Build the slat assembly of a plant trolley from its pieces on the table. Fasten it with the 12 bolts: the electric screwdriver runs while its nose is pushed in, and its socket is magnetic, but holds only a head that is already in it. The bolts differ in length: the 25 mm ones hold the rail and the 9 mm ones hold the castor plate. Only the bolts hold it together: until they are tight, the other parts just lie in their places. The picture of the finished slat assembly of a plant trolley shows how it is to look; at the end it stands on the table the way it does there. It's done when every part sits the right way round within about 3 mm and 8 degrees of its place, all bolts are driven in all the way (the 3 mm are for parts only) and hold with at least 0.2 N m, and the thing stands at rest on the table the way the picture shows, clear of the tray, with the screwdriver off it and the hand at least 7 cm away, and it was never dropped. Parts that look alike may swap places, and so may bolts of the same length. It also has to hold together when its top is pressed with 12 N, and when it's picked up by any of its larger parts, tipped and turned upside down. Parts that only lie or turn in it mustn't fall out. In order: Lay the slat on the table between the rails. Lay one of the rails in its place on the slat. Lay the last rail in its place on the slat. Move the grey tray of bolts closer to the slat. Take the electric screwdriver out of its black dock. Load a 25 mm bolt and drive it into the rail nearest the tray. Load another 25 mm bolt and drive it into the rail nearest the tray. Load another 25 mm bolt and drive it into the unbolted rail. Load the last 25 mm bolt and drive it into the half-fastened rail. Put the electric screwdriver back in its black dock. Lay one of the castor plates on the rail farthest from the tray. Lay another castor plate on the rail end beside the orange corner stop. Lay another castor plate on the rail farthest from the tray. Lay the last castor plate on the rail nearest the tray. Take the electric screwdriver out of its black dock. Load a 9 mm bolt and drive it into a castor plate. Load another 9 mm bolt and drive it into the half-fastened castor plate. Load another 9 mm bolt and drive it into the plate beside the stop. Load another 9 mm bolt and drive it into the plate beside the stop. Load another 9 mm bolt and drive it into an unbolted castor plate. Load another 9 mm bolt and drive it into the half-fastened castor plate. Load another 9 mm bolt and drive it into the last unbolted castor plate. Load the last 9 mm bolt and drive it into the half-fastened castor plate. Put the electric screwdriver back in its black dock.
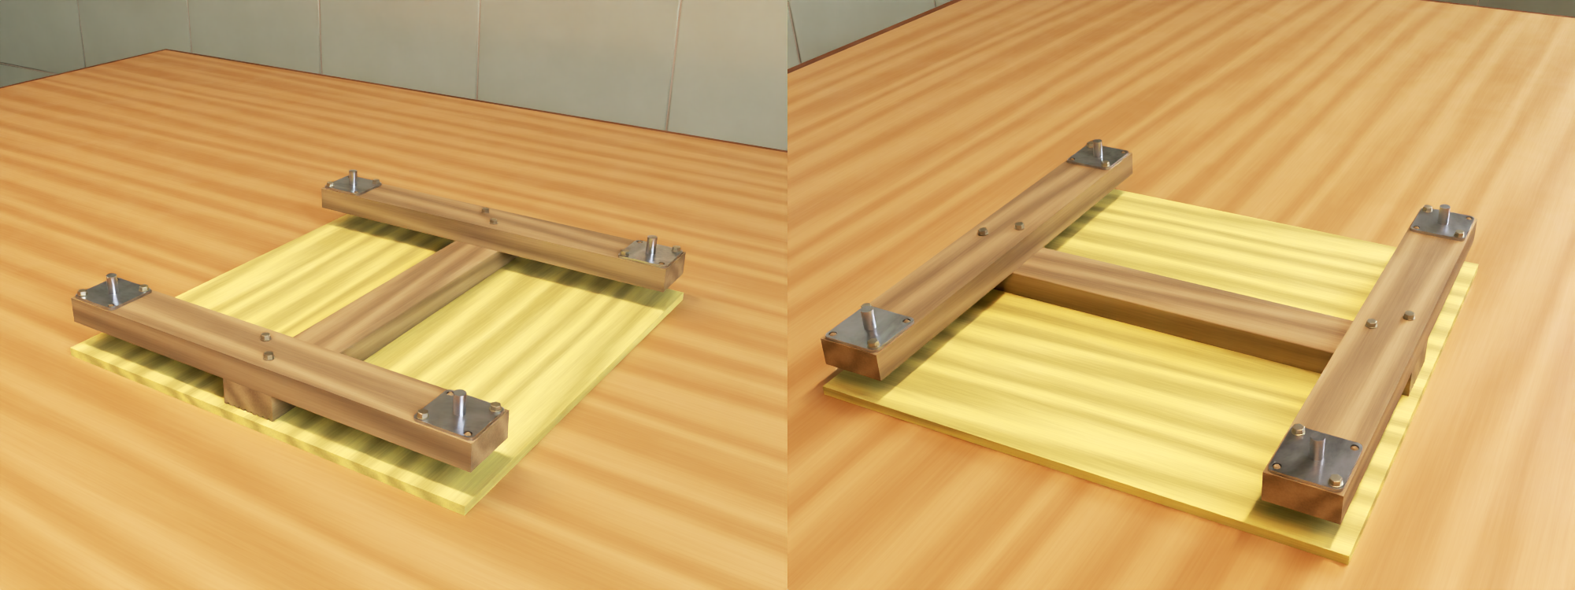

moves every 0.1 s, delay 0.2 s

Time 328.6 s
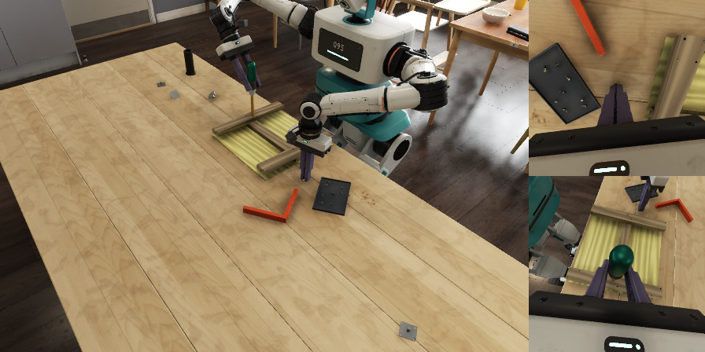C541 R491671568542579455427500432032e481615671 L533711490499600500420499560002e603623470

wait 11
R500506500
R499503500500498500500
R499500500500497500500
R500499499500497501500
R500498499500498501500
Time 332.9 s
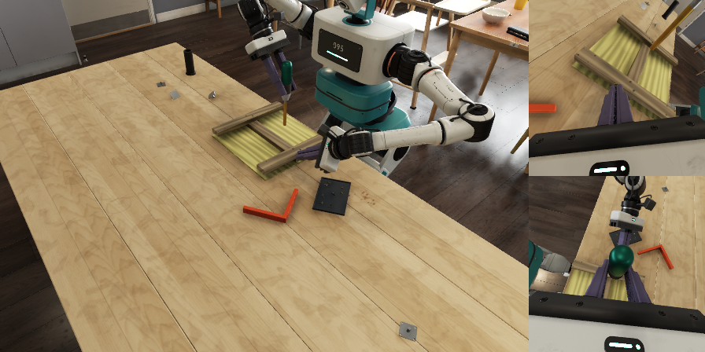C541 R521649516542580457428500431032e489594621 L528696502445557561536450579002e639645469

R503506493 L493490511500509535500
R501504498 L493492510499506532500
L493494510500504527500
L495496509500502520500
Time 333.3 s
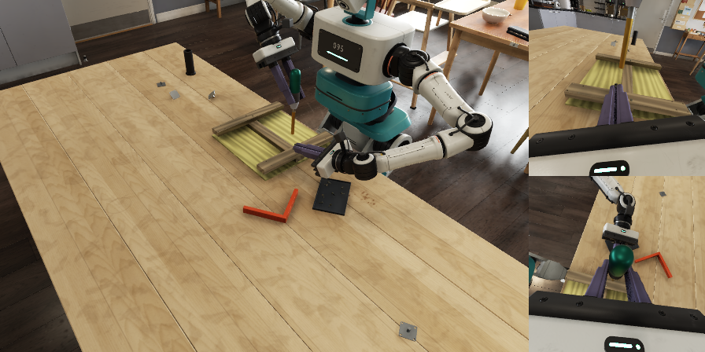C541 R525651508542579456427500432032e491595613 L525691507436524573569477569002e640653470

L496499507500501511500
L497501504499501505500
L499501501
L501500500500500500500
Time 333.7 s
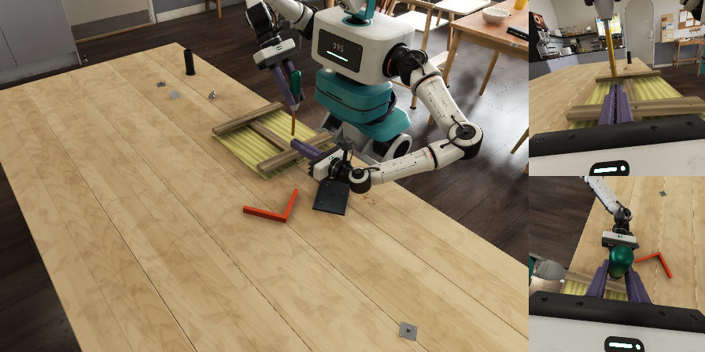C541 R525651508542579456427500432032e491595613 L523689511435503576576499566002e637661471

hold
hold
hold
hold
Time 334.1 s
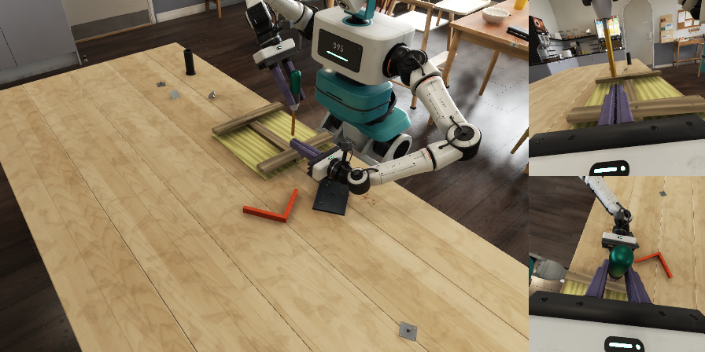C541 R525651508542579456427500432032e491595613 L523689511435503576576500565002e637661471

hold
R500501500
R500503500
R501506501
R501507501
R500507501
R500506501
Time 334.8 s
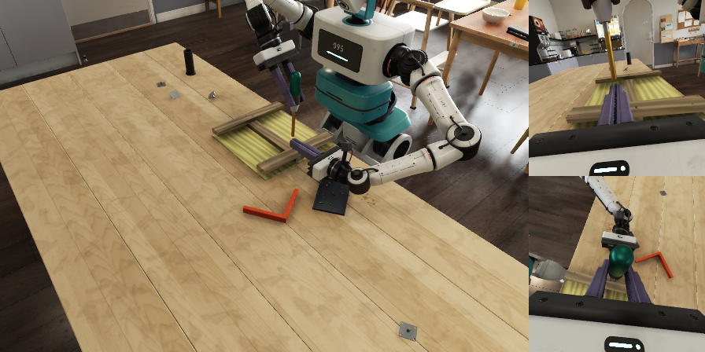C541 R526653508542579455427500432032e491596613 L523689511435503576576500565002e637661471

R500505500
R500505500
R500506500
R500506500
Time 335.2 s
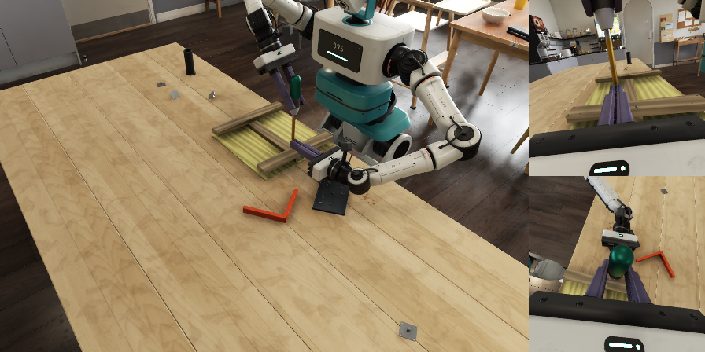C541 R526655509542579455427500432032e490597613 L523690511435504576576500565002e637661471

R500506500 L499496501
R500506501
hold
R500505500
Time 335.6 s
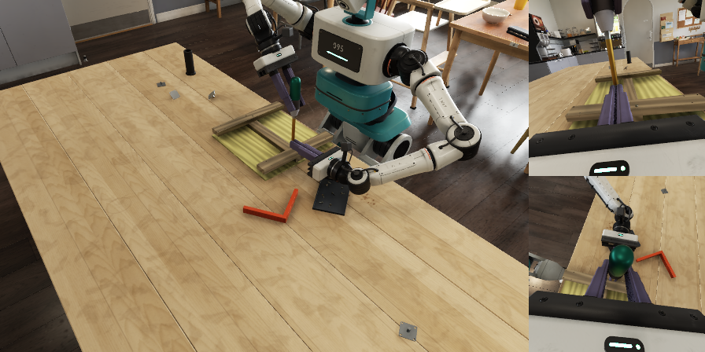C541 R526657508542579456427500431032e490597613 L523690511435504576576500565002e637661471

hold
hold
R500505501
hold
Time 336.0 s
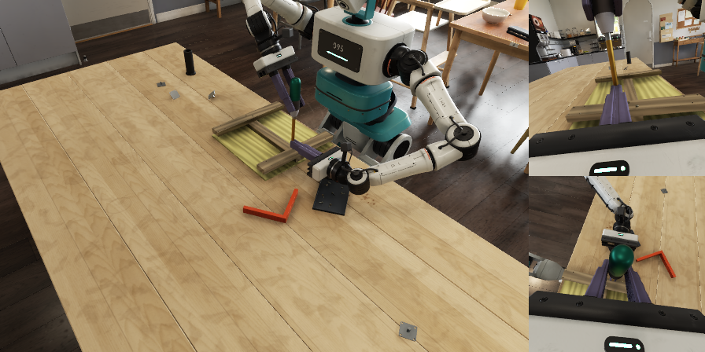C541 R526657508542579455427500432032e490597613 L523690511435504576576500565000e637661471

R500504501
R500502500501500501500
R501501500
R501499500
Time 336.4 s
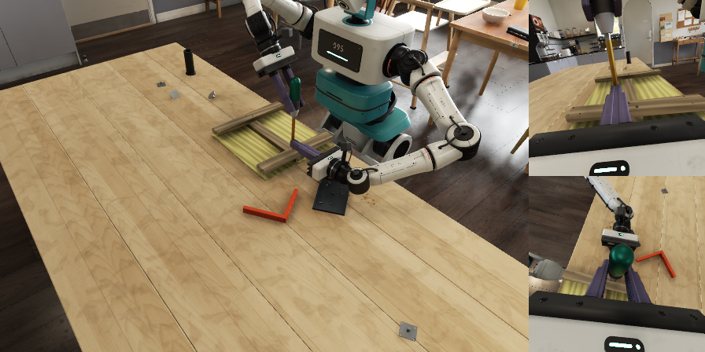C541 R525657508543579455427500431032e490597613 L523690511435504576576500565000e637661471

R501500499
hold
R501501500
hold
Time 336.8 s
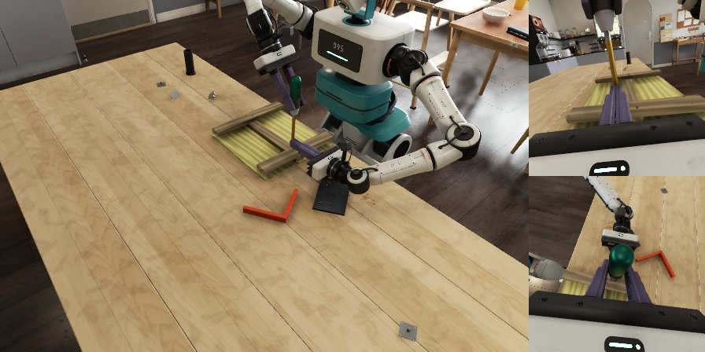C541 R526656508542579456427500432032e490597613 L523689511435503576576500565001e637661471

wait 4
L500500500500500500514
L500500500500500500511
R500501500
L500499500
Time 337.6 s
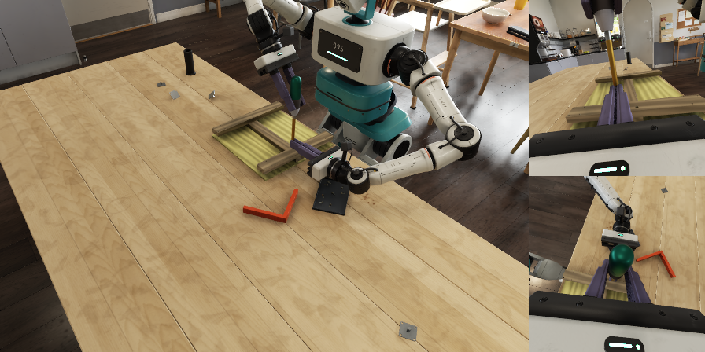C541 R526656508542579456427500432032e490596613 L523690511435504576576500565002e637661471

hold
hold
hold
hold
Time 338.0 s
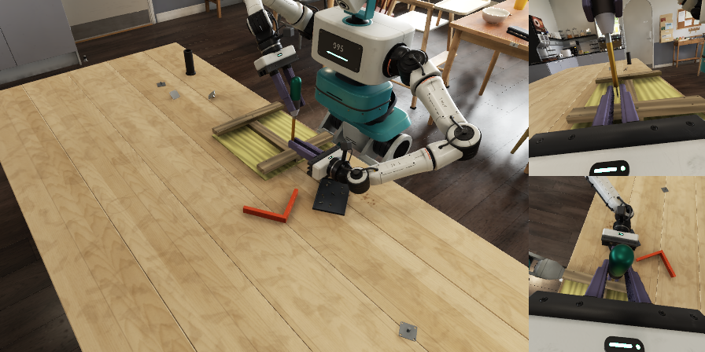C541 R526657508542579456427500432032e490597613 L523689511435503576576500565013e637661471

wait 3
R498498503 L504500496
R495498507 L508500492
R488499516500501500500 L509499490
R481499524 L508499490
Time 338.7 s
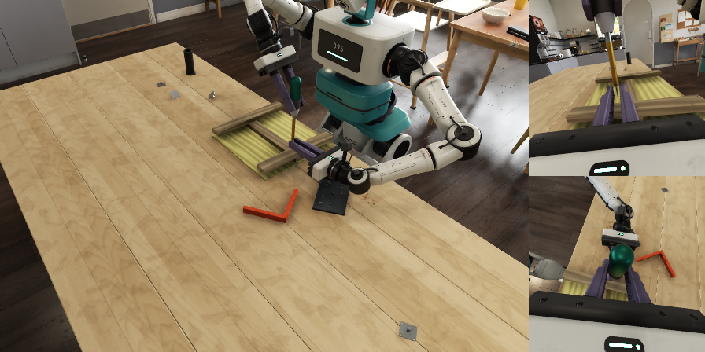C541 R525656509542579456427500432032e490597614 L524689509435503576576500565013e638661471

R475498532500501500500 L505499494
R471498537500501500500 L502500497
R469499540500502500500e490502541
R469501542
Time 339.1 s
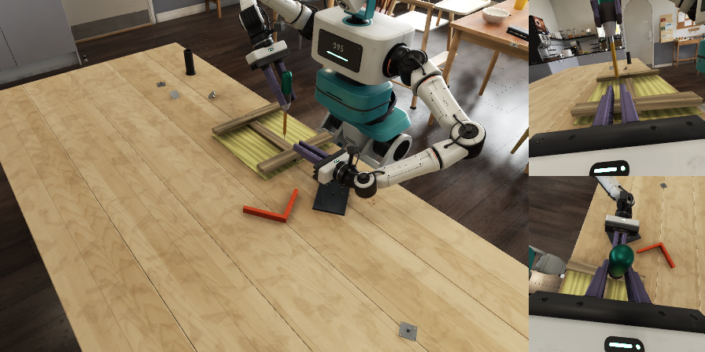C541 R516656521541579455426500433032e485597629 L527689506435503576576500565013e640660471

R470502543501501500500
R470502544501502500500
R470503543501502500500
R471504542
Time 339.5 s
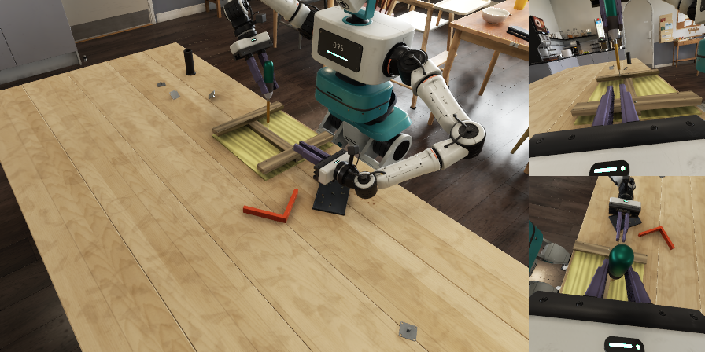C541 R503656539539579453424500435032e482601648 L527689506435503576576500565013e639660471

R472505541501501500500
R474505540500502500500
R480506534
R487506526501501500500e505508520
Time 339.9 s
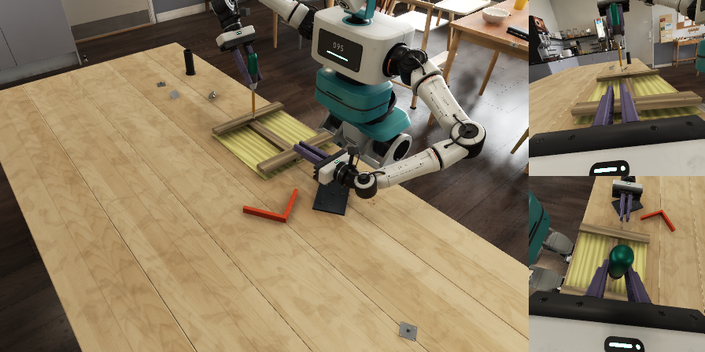C541 R490659558538579452422500437032e482608665 L527689506435503576576500565013e639660471

R493506515 L500500500
R497504507
R499503503
hold
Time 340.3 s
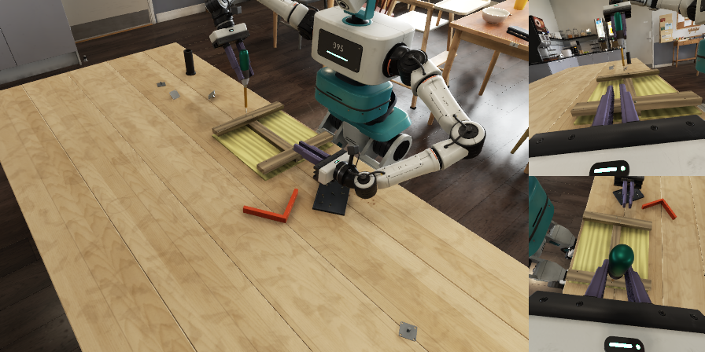C541 R485661568538579452421500438032e483611671 L527689506435503576576500565013e639660471

hold
hold
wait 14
R499501500
R499503499e497506500
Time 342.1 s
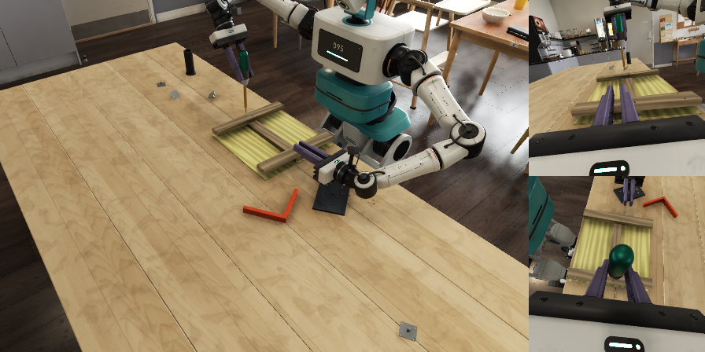C541 R485662568538579452421500438032e483611672 L527689506435503576576500565013e640660471

R500504499
R500504500
R500503500
R500502500
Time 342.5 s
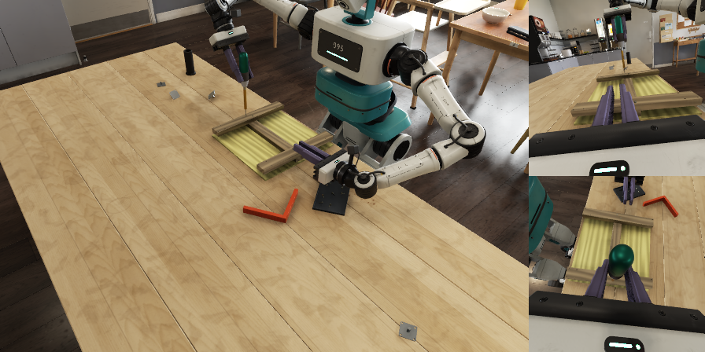C541 R485664568538579452421500438032e482613672 L527689506435503576576500565013e639660471

hold
R500500500
R500500499
R501501499
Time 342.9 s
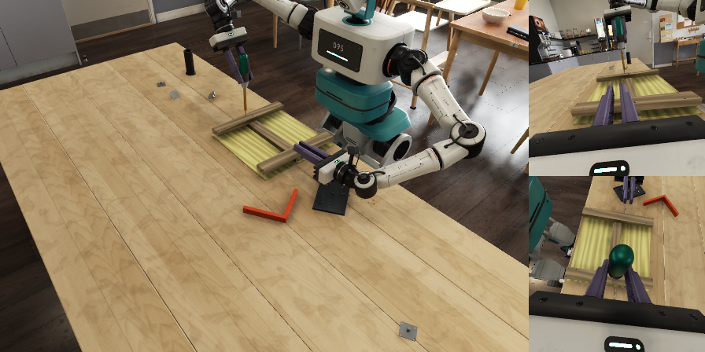C541 R485664568538579452421500438032e482613672 L527689506435503576576500565013e639660471

R502501500
R502501501
hold
R499502501
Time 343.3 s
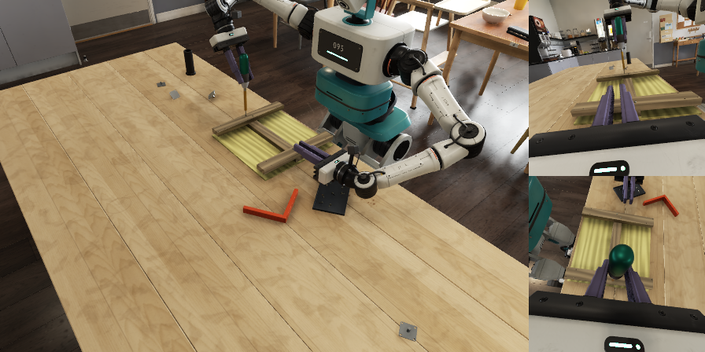C541 R485664568537580452421500438032e482613672 L527689506435503576576500565013e639660471

hold
R499502500
R499502499
R499502498
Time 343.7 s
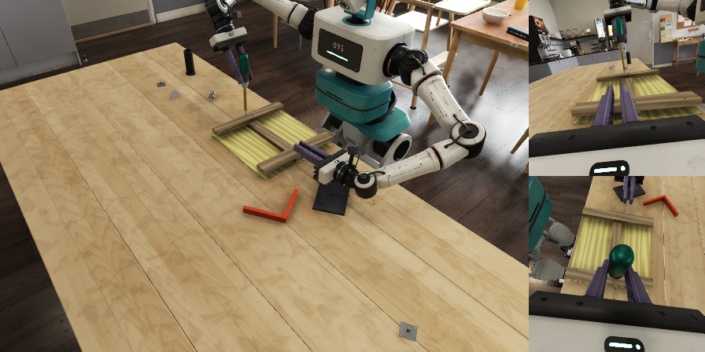C541 R485664568537579452421500438032e482614672 L527689506435503576576500565013e639660471

hold
R500503500
hold
hold
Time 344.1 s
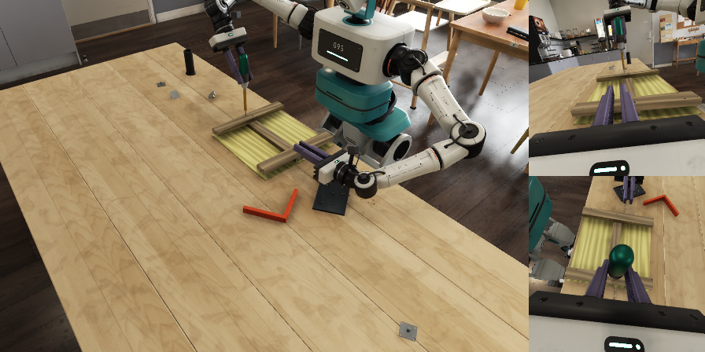C541 R485665568538579452421500438032e482613671 L527689506435503576576500565013e639660471

hold
hold
hold
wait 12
R500501500
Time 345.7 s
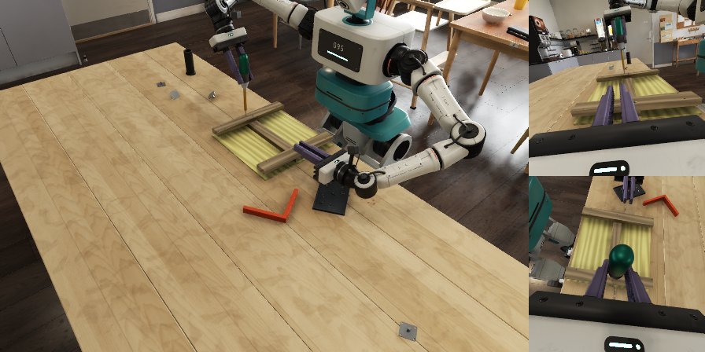C541 R485665568538579452421500438032e482614671 L527689506435503576576500565013e639660471

R500499500
R500498500
hold
R501499500
hold
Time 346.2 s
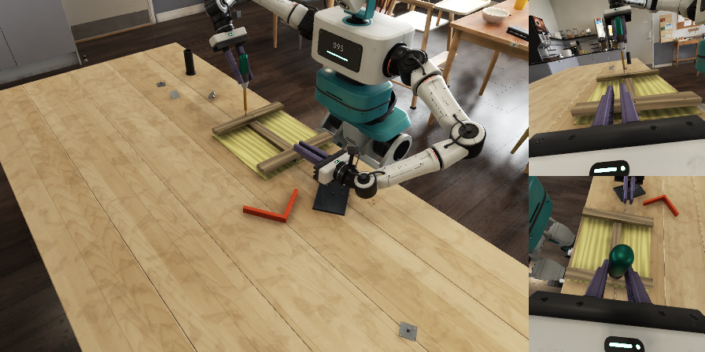C541 R485664568538579452421500438032e482614672 L527689506435503576576500565013e639660471

R500500500
R499500499
hold
R501499499
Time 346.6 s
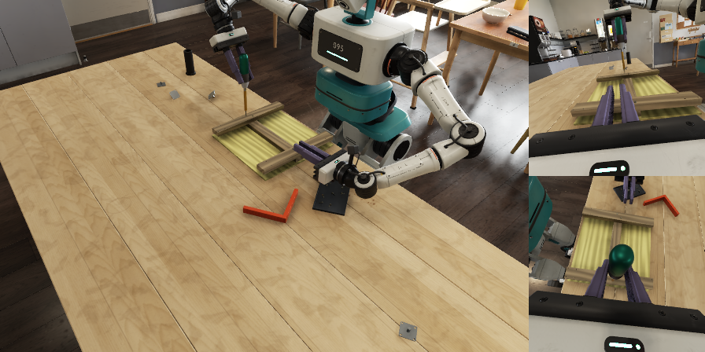C541 R485665568538579452421500438032e482614672 L527689506435503576576500565013e639660471

R502500499
R502500500
R501499502
R500499503
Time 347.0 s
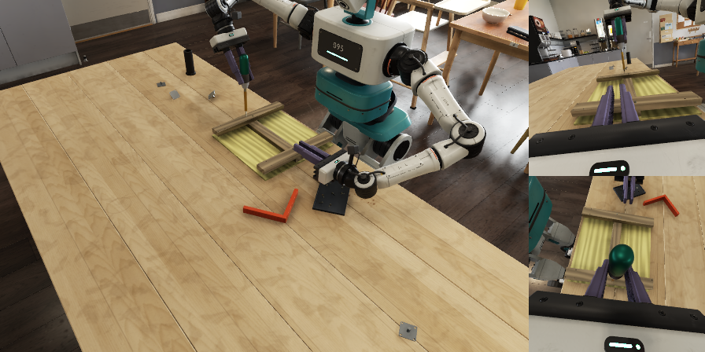C541 R485665567537580452421500438032e482613671 L527689506435503576576500565013e639660471

R499500502
R498500501
R497499500
R498499499
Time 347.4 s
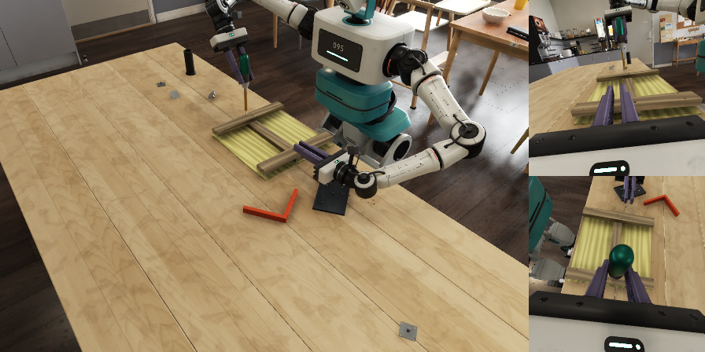C541 R485665568538579452421500438032e482614672 L527689506435503576576500565013e639660471

hold
R500499498
R501500499
hold
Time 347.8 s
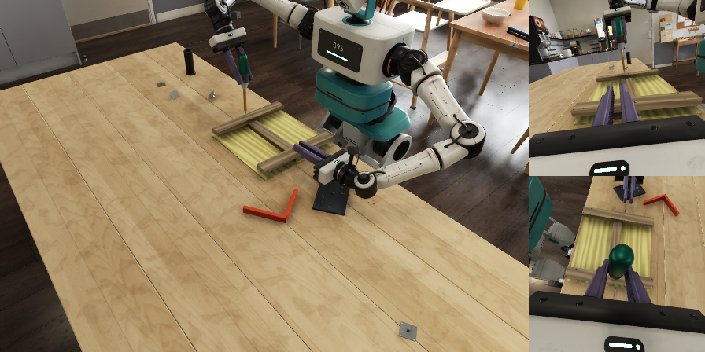C541 R485665568538579452421501438032e482614672 L527689506435503576576500565013e639660471

R501499501
R501499501
hold
hold
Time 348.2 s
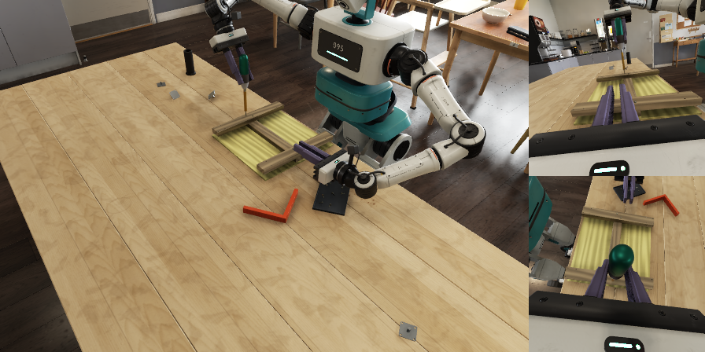C541 R485665568538579452421500438032e482614672 L527689506435503576576500565013e639660471

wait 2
R500501500
R500504501
R500506501
R500507501
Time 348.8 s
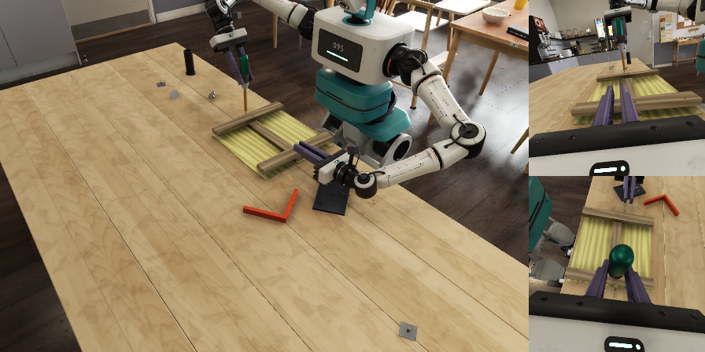C541 R485665568538579452421500438032e482614672 L527689506435503576576500565013e639660471

R499506501
R499505501
R500504501
R500506501
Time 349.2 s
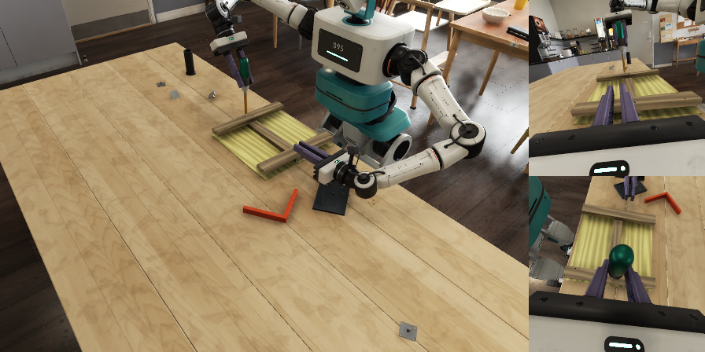C541 R485669568538579452421500438032e482615672 L527689506435503576576500565013e639660471

R500507500
R500506500
R499505500
hold
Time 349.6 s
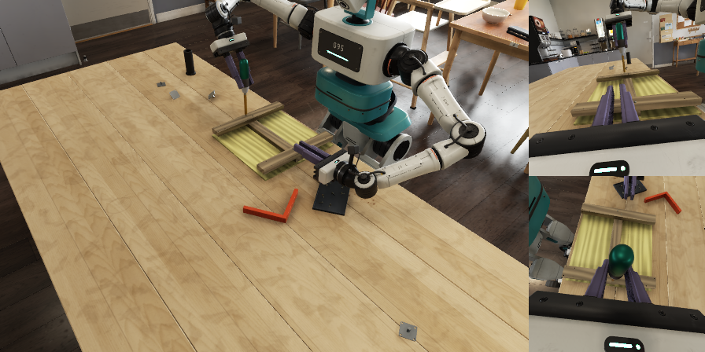C541 R485670568538579452421500439032e481616672 L527689506435503576576500565013e639660471

R499505499
R500505499
hold
R501504500
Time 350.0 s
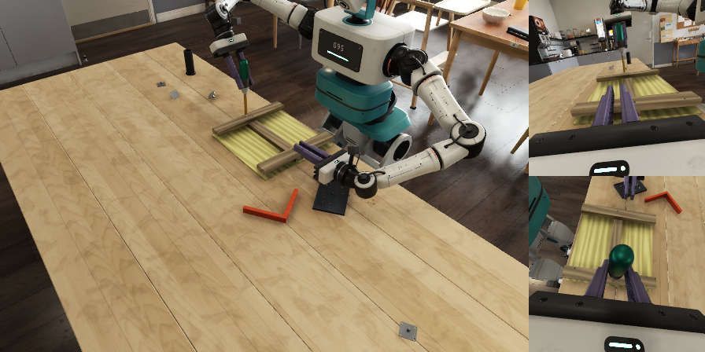C541 R485670568538579452421501438032e481616672 L527689506435503576576500565013e639660471

R501504501
R501504502
R500505502
R499505502
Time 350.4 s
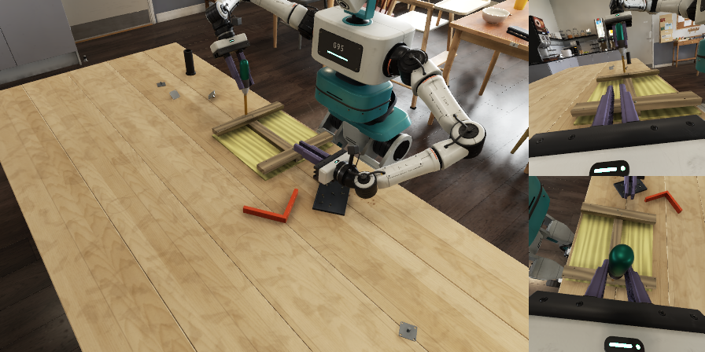C541 R485670568537579452421500439032e481616672 L527689506435503576576500565013e639660471

hold
R499504501
R499504500
R499505499
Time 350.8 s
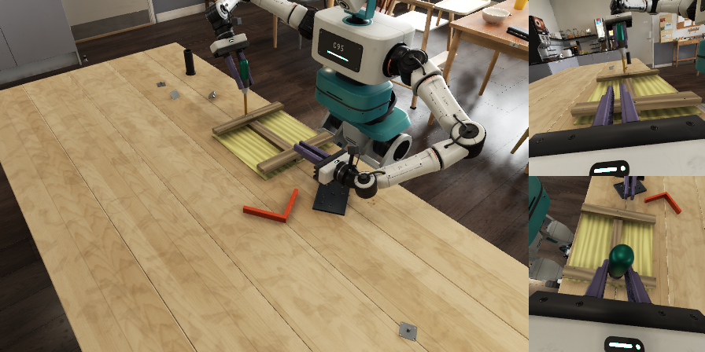C541 R485670568538579451421500439032e481616673 L527689506435503576576500565013e639660471

hold
hold
hold
hold
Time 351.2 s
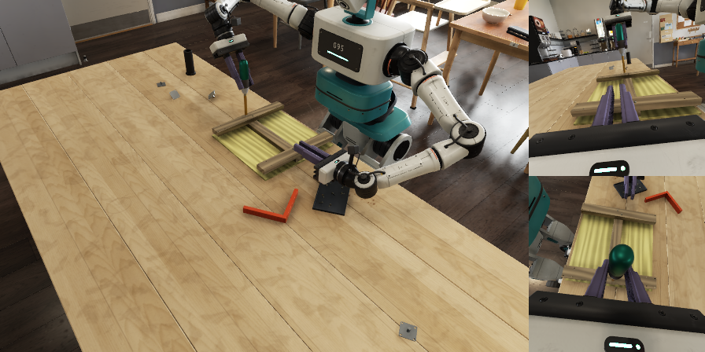C541 R485670568538579452421501438032e481616672 L527689506435503576576500565013e639660471

hold
hold
R500504500
R500505501
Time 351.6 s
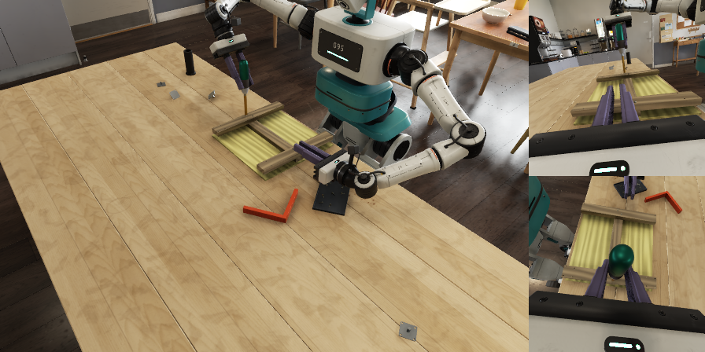C541 R485670568538579452421501438032e481616672 L527689506435503576576500565013e639660471

hold
hold
hold
R500505501
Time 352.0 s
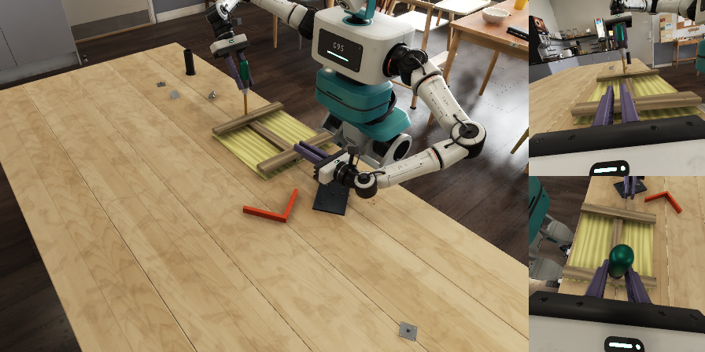C541 R485670568538579452421500439032e481616672 L527689506435503576576500565013e639660471

hold
hold
R500505500
hold
